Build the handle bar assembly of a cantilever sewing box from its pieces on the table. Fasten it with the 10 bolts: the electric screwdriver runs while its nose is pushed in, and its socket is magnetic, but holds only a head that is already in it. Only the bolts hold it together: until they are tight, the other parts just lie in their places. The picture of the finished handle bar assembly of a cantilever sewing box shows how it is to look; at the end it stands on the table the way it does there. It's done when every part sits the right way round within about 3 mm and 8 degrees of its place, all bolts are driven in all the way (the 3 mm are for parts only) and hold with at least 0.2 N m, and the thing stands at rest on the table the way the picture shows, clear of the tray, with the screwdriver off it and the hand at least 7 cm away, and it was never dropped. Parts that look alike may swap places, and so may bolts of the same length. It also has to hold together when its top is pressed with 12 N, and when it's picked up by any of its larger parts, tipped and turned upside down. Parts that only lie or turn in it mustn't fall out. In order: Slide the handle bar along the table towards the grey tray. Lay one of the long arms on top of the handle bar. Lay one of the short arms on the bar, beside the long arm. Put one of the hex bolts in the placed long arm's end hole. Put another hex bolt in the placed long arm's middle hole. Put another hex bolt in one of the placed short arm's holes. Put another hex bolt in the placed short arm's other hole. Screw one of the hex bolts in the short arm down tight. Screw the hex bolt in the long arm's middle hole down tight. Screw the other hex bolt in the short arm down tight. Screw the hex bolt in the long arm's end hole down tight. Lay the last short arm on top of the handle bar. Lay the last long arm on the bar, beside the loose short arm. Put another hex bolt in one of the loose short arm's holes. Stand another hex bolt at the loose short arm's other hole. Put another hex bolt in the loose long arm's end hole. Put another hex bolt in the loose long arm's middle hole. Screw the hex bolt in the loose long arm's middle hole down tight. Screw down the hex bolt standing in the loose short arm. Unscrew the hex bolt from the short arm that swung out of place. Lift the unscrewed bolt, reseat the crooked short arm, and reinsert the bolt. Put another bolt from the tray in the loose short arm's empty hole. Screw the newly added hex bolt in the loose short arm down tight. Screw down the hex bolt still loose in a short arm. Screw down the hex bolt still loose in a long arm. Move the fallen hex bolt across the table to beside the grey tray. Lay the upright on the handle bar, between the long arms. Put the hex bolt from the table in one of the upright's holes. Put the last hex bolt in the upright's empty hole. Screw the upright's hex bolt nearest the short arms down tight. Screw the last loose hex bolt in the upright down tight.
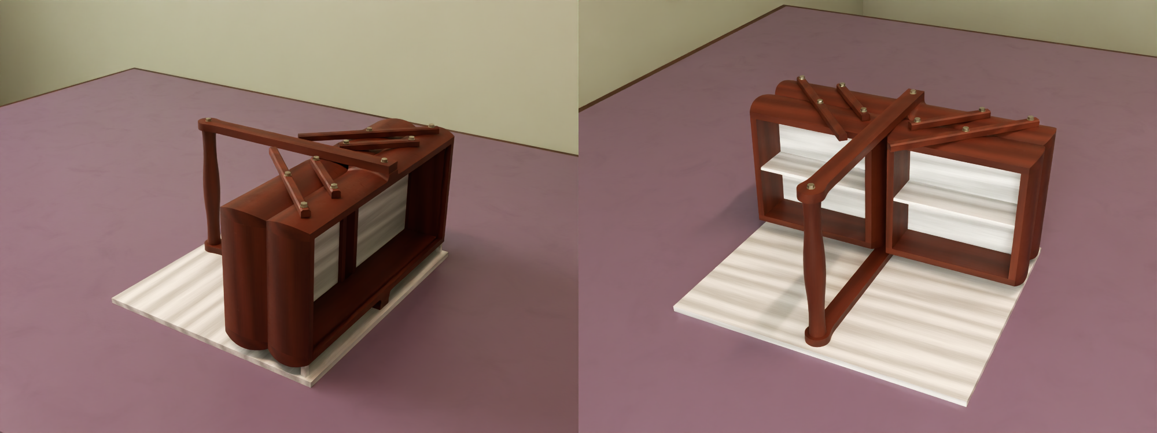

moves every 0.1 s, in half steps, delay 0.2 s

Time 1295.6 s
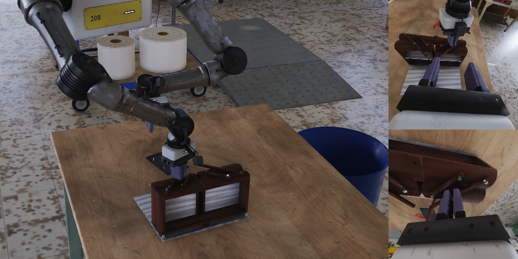C527 R495746647497600497431496427006e431654627 L481723687535537414407500463054e539693762

hold
hold
hold
hold
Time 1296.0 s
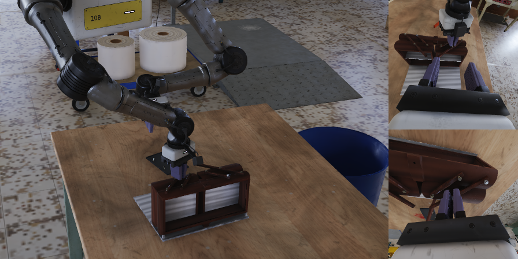C527 R495746647497600497431496427006e431654627 L481723687535537414407500463054e539693762

hold
hold
R497506503
hold
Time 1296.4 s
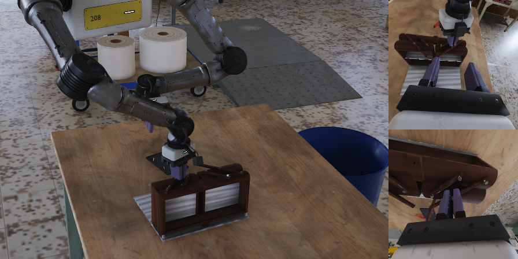C527 R495746647497600497431496427006e431654627 L481723687535537414407500463054e539693762

R495508503
hold
R495510503e503500503 L499500502
R493514502
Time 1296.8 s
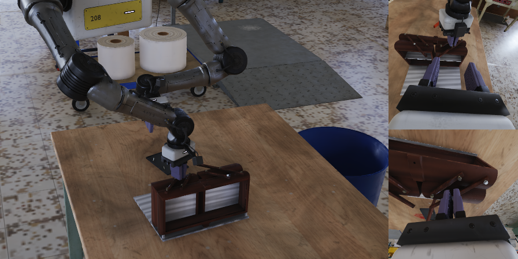C527 R495746647497600497431496427006e431654627 L481723687535537414407500463054e539693762

R493516502
R495518503
hold
hold
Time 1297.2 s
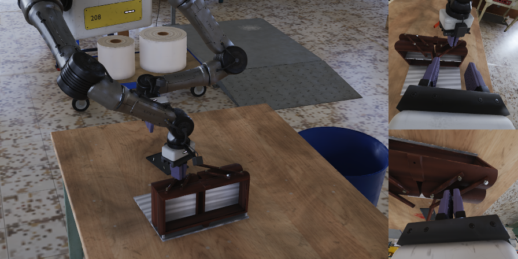C527 R495746647497600498431496427006e431654627 L481723687535537414407500463054e539692762

hold
hold
hold
hold
